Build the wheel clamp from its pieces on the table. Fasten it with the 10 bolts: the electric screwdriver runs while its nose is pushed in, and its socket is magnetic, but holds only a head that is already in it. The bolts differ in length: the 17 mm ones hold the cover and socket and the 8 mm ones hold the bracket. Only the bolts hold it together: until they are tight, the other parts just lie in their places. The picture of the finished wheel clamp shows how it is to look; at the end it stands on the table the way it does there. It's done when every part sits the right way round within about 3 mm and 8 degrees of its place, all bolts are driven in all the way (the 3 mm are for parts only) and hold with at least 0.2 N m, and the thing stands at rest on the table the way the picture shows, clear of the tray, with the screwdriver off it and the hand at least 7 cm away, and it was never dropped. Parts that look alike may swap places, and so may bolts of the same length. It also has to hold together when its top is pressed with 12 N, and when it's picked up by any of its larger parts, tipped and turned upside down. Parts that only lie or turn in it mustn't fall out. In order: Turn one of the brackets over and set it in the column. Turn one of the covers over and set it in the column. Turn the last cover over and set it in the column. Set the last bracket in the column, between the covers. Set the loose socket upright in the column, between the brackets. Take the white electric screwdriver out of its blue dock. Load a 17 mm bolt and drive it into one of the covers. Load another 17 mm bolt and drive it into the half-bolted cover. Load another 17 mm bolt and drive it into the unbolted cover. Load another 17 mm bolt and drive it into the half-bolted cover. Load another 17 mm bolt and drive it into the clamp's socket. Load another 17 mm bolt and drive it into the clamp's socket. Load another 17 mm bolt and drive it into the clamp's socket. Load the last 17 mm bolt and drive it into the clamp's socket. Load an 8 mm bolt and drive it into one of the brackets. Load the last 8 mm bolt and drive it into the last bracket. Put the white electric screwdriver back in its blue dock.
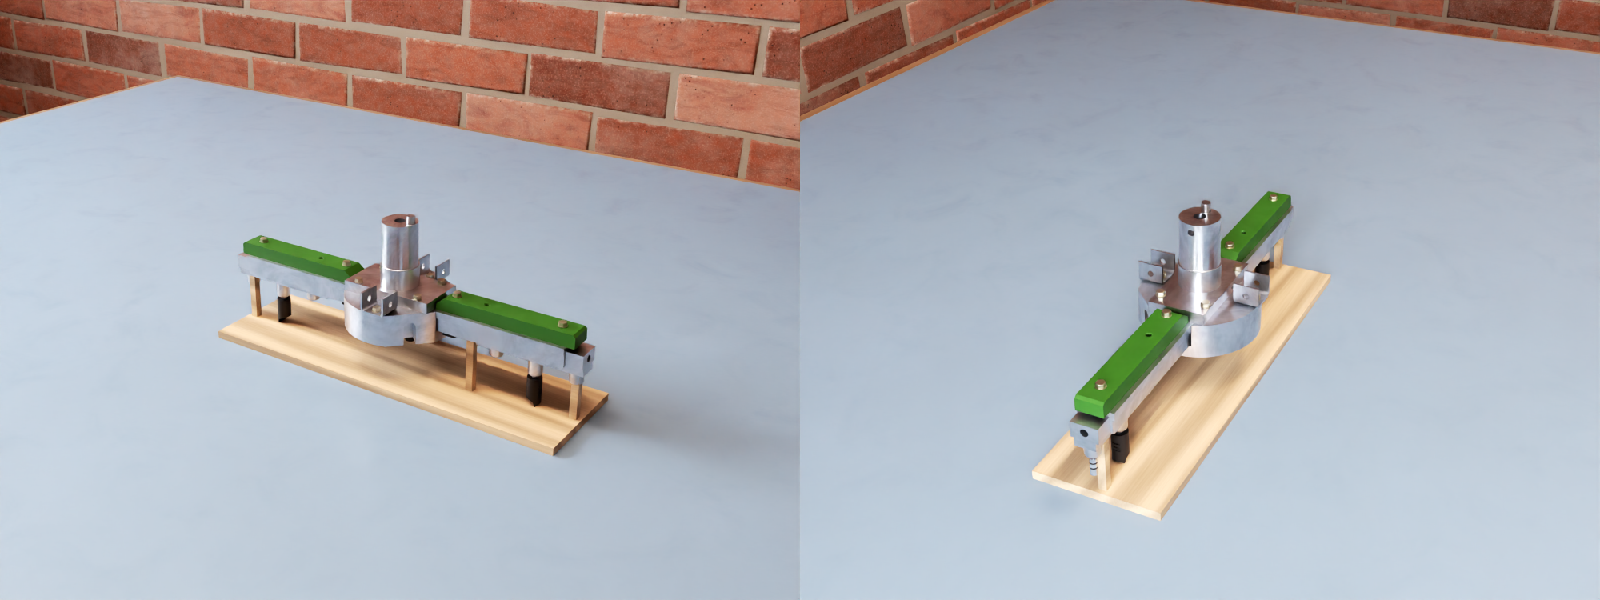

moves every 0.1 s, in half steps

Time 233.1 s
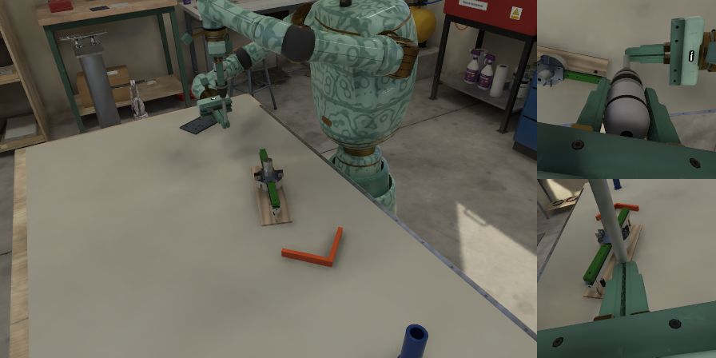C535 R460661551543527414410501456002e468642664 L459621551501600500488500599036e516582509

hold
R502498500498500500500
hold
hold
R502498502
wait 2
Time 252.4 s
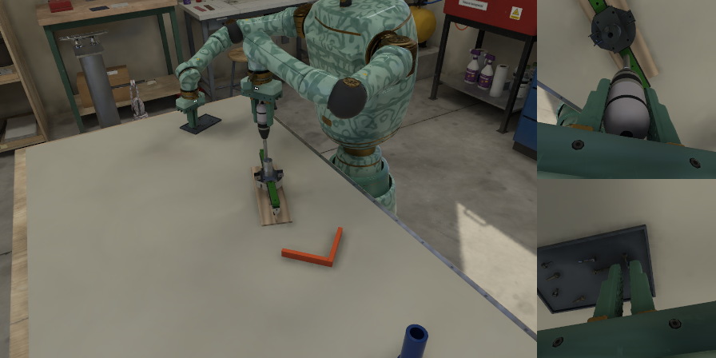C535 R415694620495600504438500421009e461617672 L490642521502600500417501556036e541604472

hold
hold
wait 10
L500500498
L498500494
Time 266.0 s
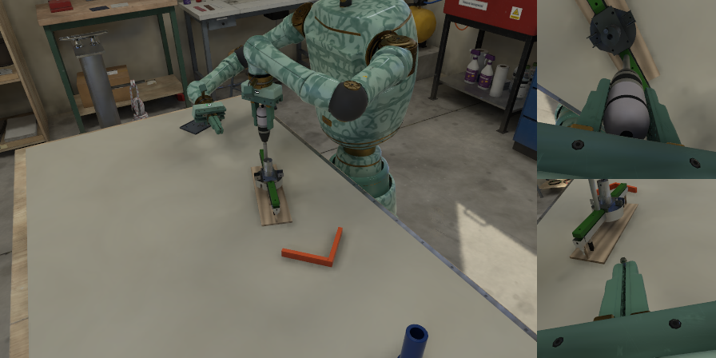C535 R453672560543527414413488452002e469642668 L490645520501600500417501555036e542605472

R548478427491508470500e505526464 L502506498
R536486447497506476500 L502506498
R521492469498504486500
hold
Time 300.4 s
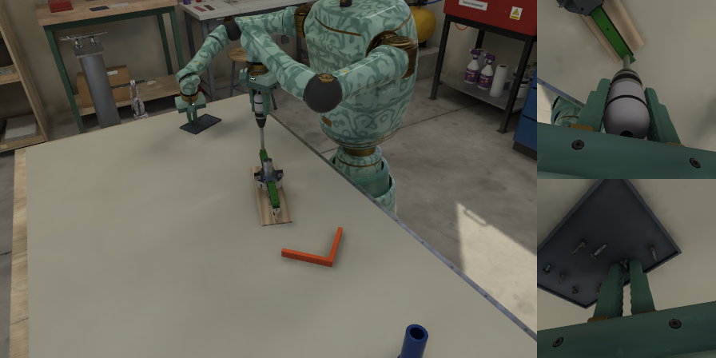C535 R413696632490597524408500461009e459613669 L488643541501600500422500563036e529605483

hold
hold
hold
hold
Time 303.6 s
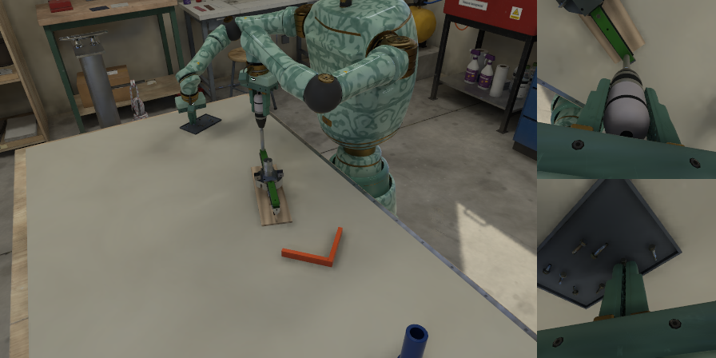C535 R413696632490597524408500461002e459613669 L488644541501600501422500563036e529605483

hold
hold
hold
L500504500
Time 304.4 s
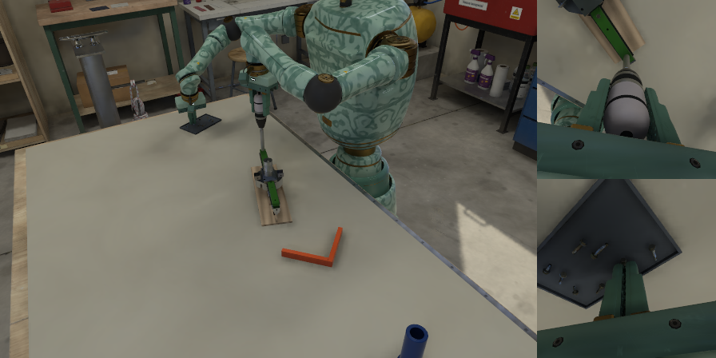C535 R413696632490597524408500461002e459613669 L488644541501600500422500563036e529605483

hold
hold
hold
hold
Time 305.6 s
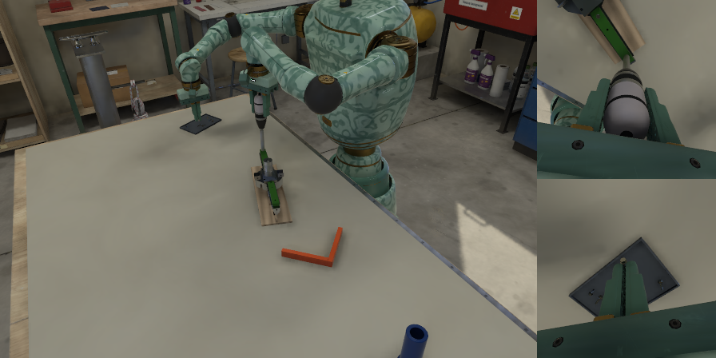C535 R424685612505600493408502460002e460611673 L488644541501600501422500563036e529605483

R561478396449498477500 L502506500
R561476396449498475500
R561474396449498475500
R561474396449500477500
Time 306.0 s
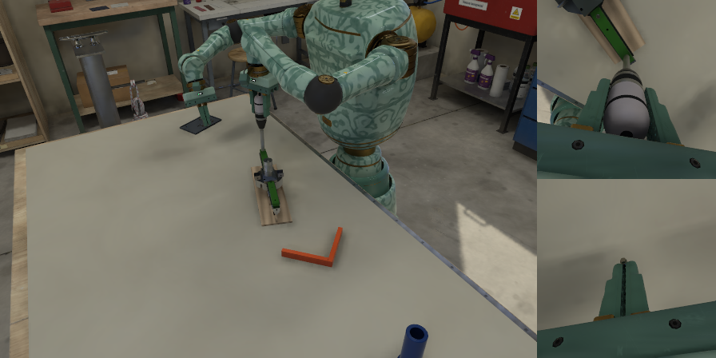C535 R438680589522588458410503457002e461617673 L488645541500600501422500563036e529605483

R561474398449500477500
R559474400449498477500
R559472400449500477500
R557470402449500479500
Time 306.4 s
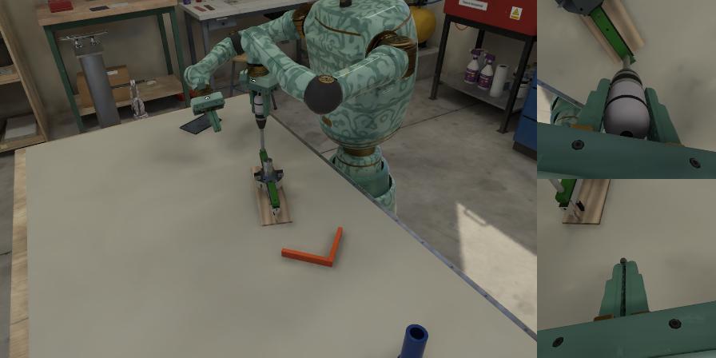C535 R451674566535563430410502456002e463628669 L488645541500600501422500563036e529605483

R555472406451500479500 L502506500
R546476421461500481500
R532482445470502487500 L500506498
R519490469482502493500
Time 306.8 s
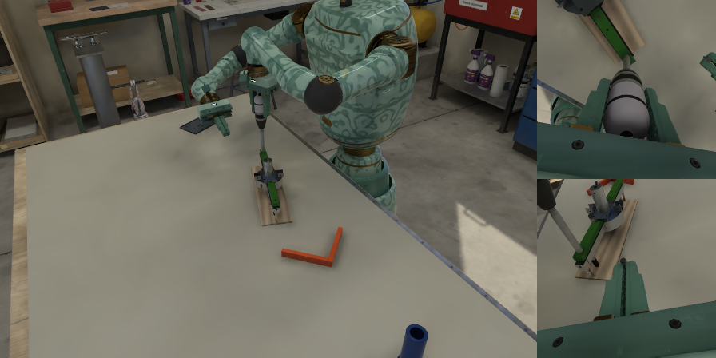C535 R459669551541538417410500456002e466639663 L488645541501600501422500563036e529606483

L502506500
L502506500
R500500500
L500506500
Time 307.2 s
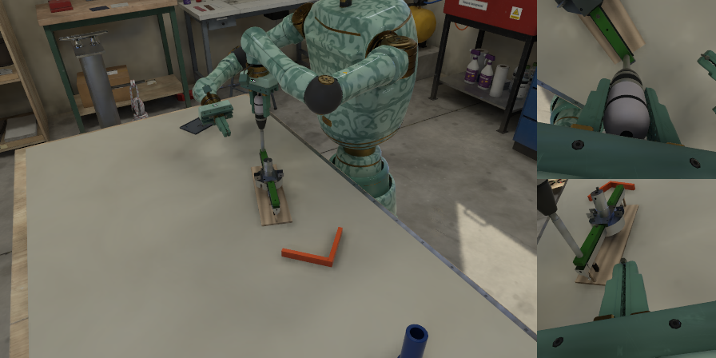C535 R460669550541537416410500456002e466641663 L488645541501600501422500563036e529606483

hold
hold
hold
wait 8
L502504500500498500500
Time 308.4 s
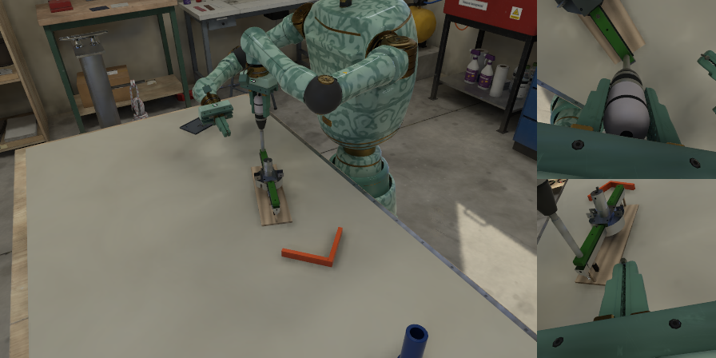C535 R460669550541537417410500456002e466640662 L488645541501600501422500563036e529606483

L502500500500494500500
L502490500500492500500
L500476500500494498500e496492504
L500472500498496500500
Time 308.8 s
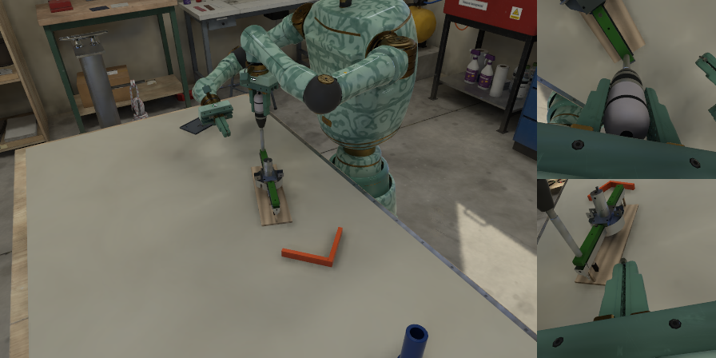C535 R459669550541537417410500456002e466641663 L488643541501600501420500560036e528605483

L502480500498498500500
hold
L502496500
hold
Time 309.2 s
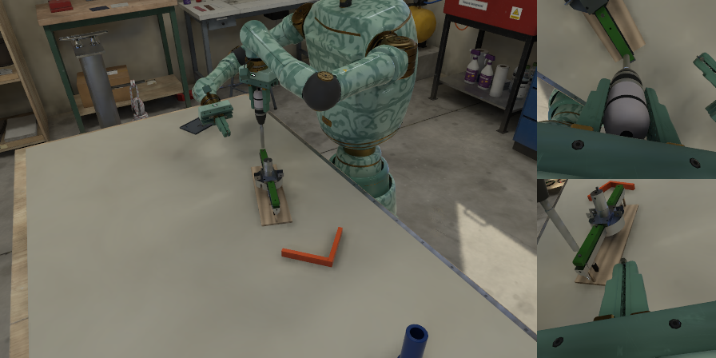C535 R459669550541537417410500456002e466640663 L488640541501600500419501559036e528603484

hold
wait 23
L500492502
L500474502
L490456506500496500500
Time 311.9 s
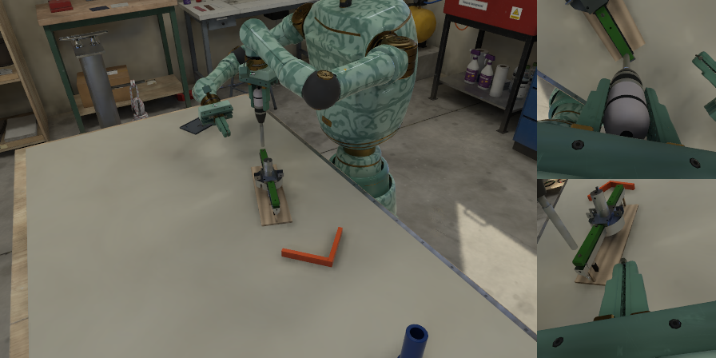C535 R459669550541537417410500456002e466641663 L488638541501600500419501559036e528602484

L464452515500490502500
L437454524500486502500
L423458528500482500500
L419462530500482500500
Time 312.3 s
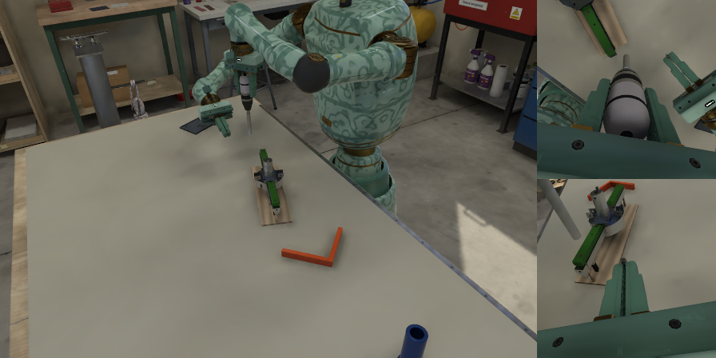C535 R459669550541537417410500456002e466641663 L476629545502600500414502550036e521594493

L423466528500482502500
L431468524500482504500
L447474519500486504500
L466482513498492502500
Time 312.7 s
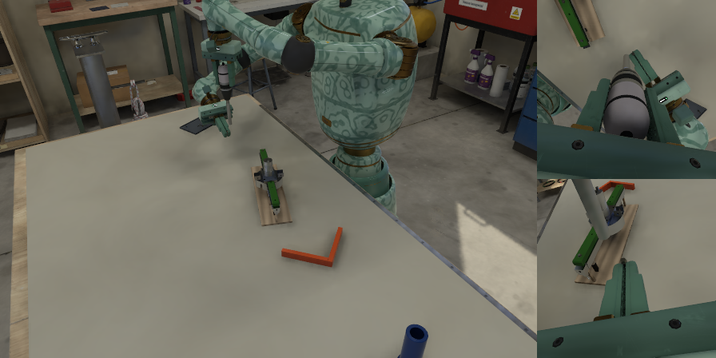C535 R459669550541537417410500456002e466641663 L461622551501600501408501539036e515587507

L486492508
hold
hold
hold
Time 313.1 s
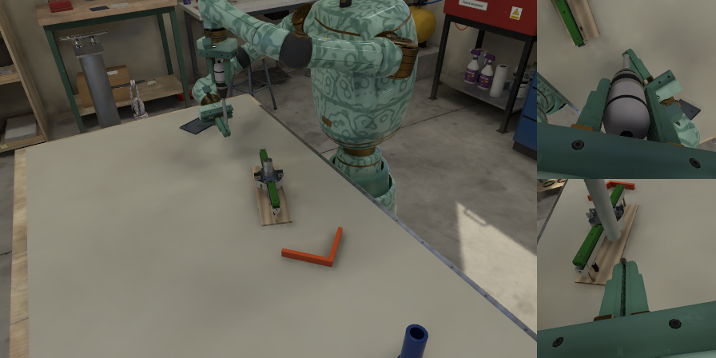C535 R460669550541537417410500456002e466641663 L459622552501600500408501538036e515586510

hold
hold
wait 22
R502486500
R502470500
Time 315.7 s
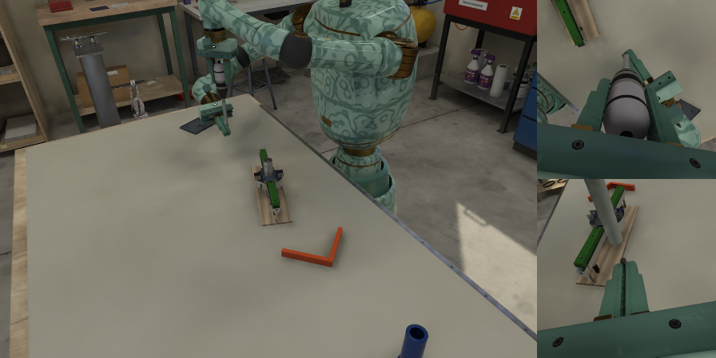C535 R460667550541537417410500456002e466640663 L459622552501600500408501538036e515586510

R500466502 L502496500
R502472502
R502482500
hold
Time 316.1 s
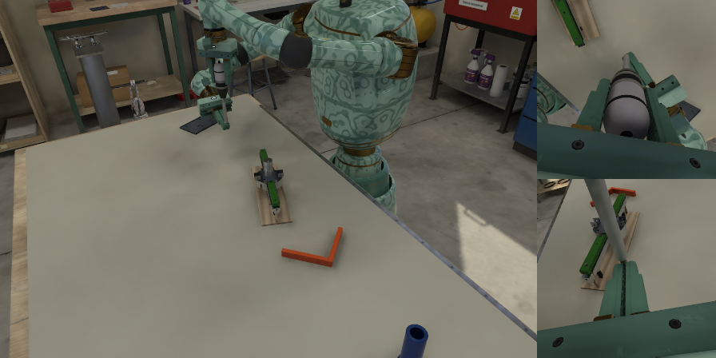C535 R459663550541537417410500456002e465638663 L459622552501600500408501538036e515586510

hold
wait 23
R502496500
hold
R502496500
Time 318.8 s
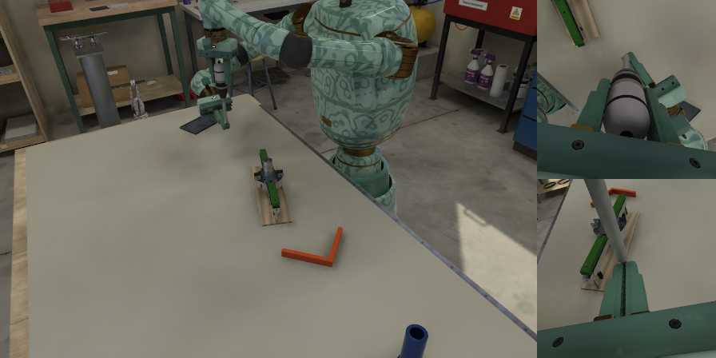C535 R460662550541537417410500456002e465638663 L459622552501600500408501538036e515586510

R502494500
hold
R500494502
R500494502
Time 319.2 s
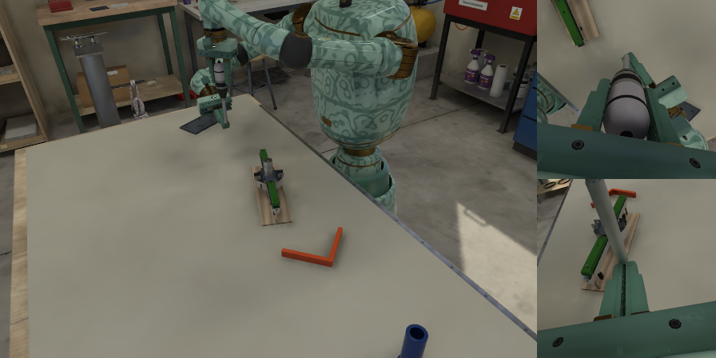C535 R459661550541537417410500456002e465637663 L459622552501600500408501538036e515586510

R502494500
hold
R502498500
hold
R500498500498500498500
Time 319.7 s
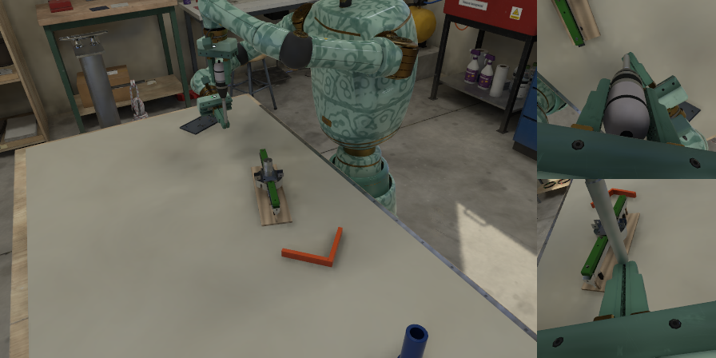C535 R460661550541537417410500456002e465637663 L459622552501600500408501538036e515586510

hold
hold
hold
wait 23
L502498500502510500500
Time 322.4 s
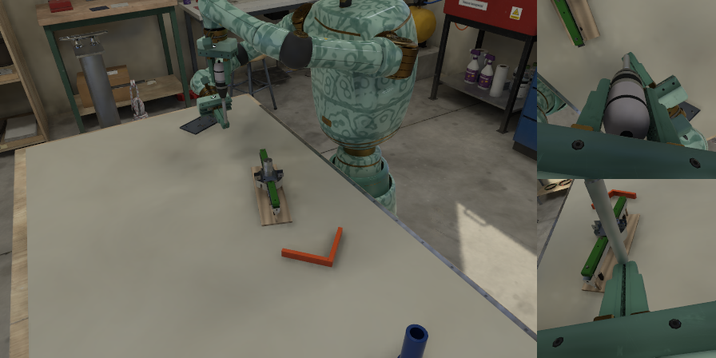C535 R459661550541536416410501456002e465637663 L459622552501600500408501538036e515586510

L502498500502520500500
L502498500500506500500
L500496502500486500500
L500498502500474500500
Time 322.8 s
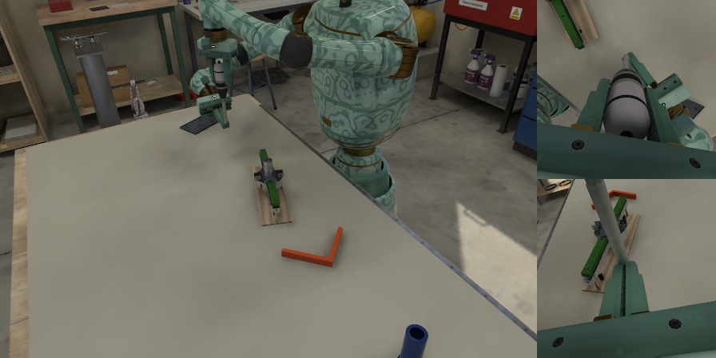C535 R459661550541536416410501456002e465637663 L459622551501600500409501541036e515586509

L502498502500472500500
L502496500502474500500
L502496500502478500500
L502498500500486500500
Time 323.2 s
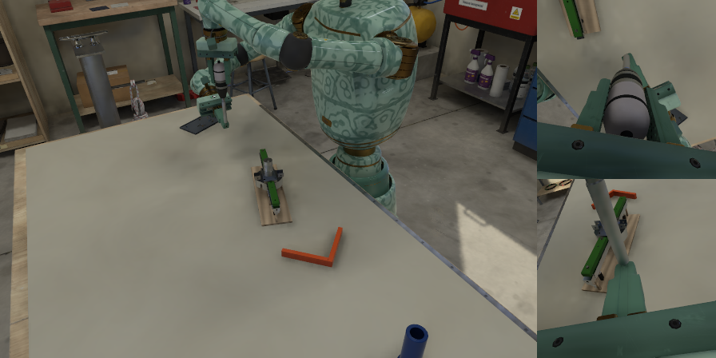C535 R459661550541536416410501456000e465637663 L459622551501600500402500522036e514587510

hold
hold
hold
hold
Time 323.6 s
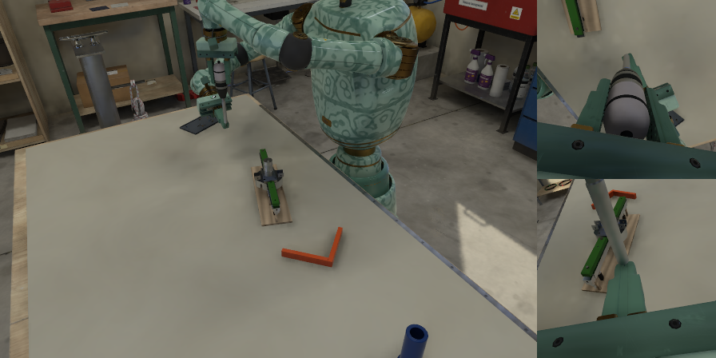C535 R459661550541536416410501456000e465637663 L459622551501600500402501520036e514587510

hold
hold
hold
hold
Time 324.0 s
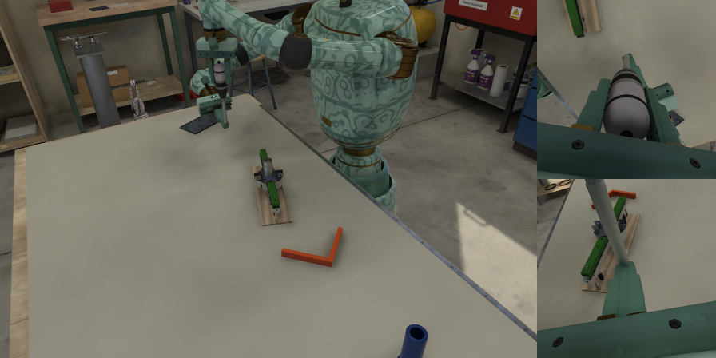C535 R459661550541536416410501456000e465637663 L459622551501600500402501520036e514587510

hold
hold
hold
hold
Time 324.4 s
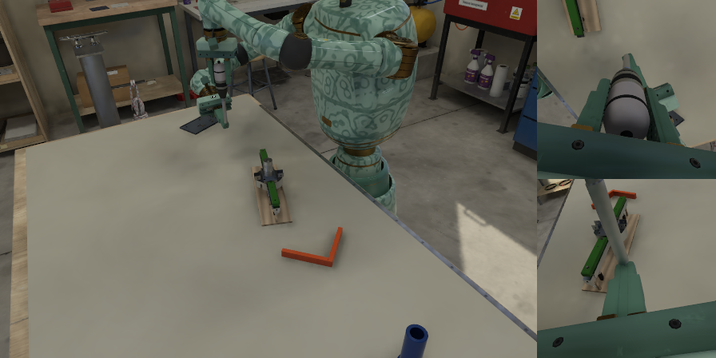C535 R459661550541536416410501456000e465637663 L459622551501600500402501520036e514587510

hold
hold
hold
hold
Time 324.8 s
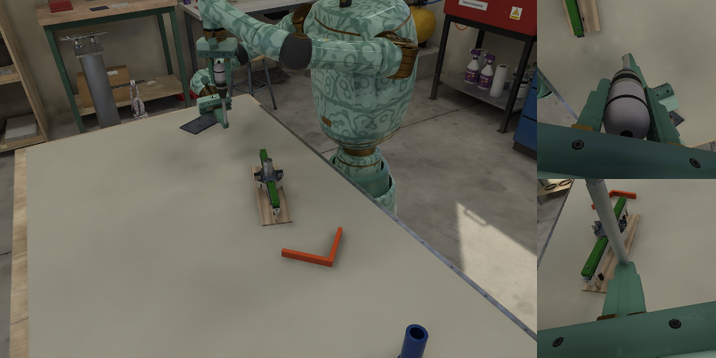C535 R459661550541536416410501456000e465637663 L459622551501600500402501520036e514587510

hold
hold
hold
hold
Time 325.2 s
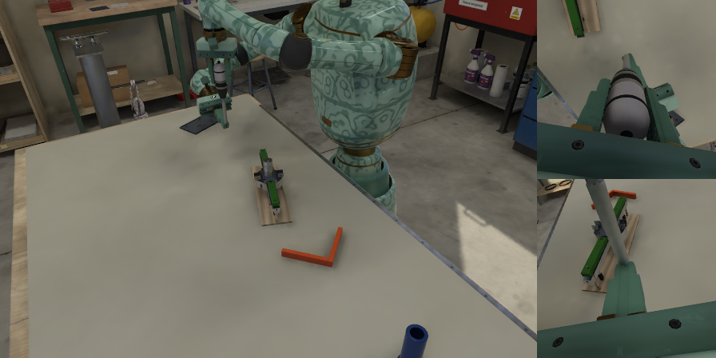C535 R459661550541536416410501456000e465637663 L459622551501600500402501520036e514587510

hold
hold
hold
hold
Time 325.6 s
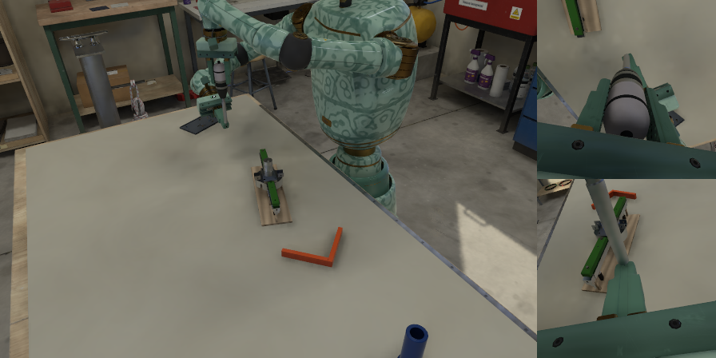C535 R459661550541536416410501456000e465637663 L459622551501600500402501520036e514587510

hold
hold
hold
hold
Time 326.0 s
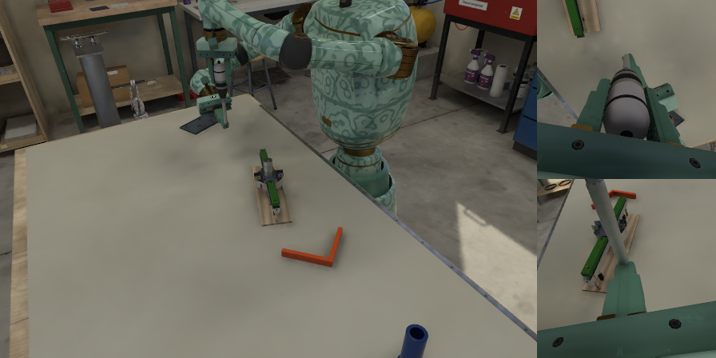C535 R459661550541536416410501456000e465637663 L459622551501600500402501520036e514587510

hold
hold
hold
hold
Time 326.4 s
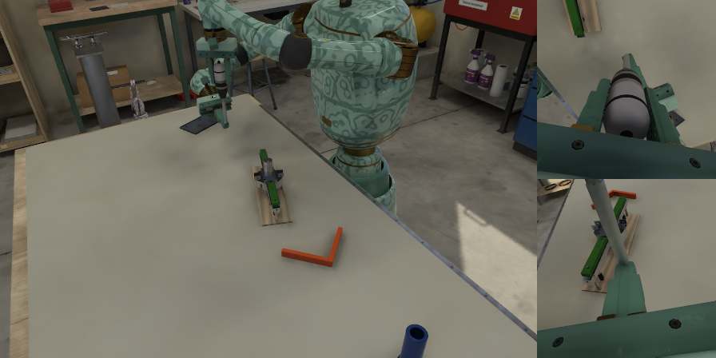C535 R459661550541536416410501456000e465637663 L459622551501600500402501520036e514587510

hold
hold
hold
hold
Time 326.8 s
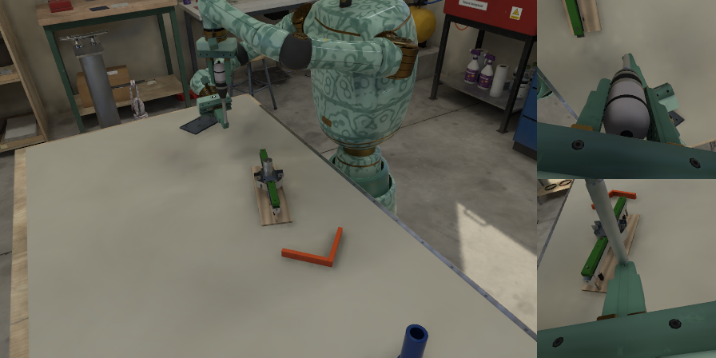C535 R459661550541536416410501456000e465637663 L459622551501600500402501520036e514587510

hold
hold
hold
hold
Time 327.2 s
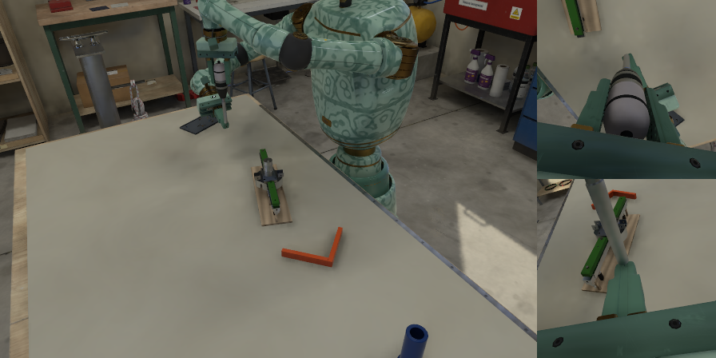C535 R459661550541536416410501456000e465637663 L459622551501600500402501520036e514587510

hold
hold
hold
hold
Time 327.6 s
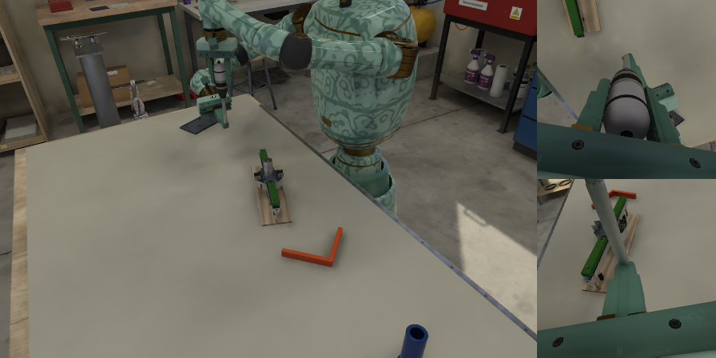C535 R459661550541536416410501456000e465637663 L459622551501600500402501520036e514587510

hold
hold
hold
hold
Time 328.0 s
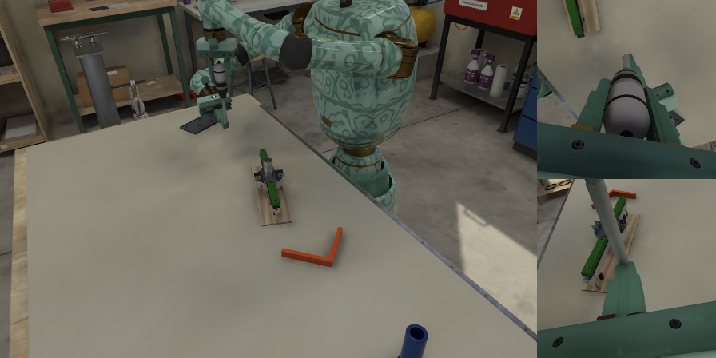C535 R459661550541536416410501456000e465637663 L459622551501600500402501520036e514587510

hold
R502500500500500502514
R502500500500500502510
hold
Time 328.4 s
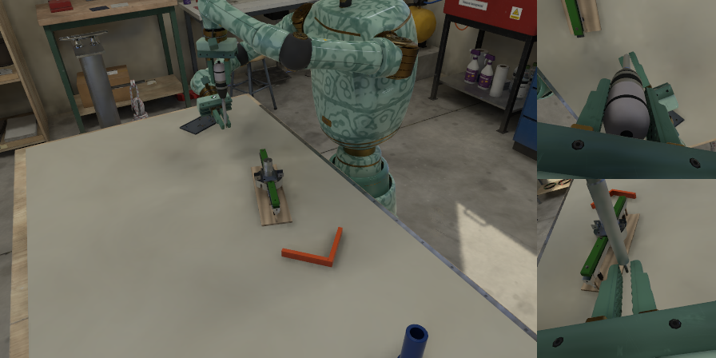C535 R459661550541536416410500456010e465637663 L459622551501600500402501520036e514587510

hold
R500500508502500500500
R491504526506500498500
R483512548514502496500
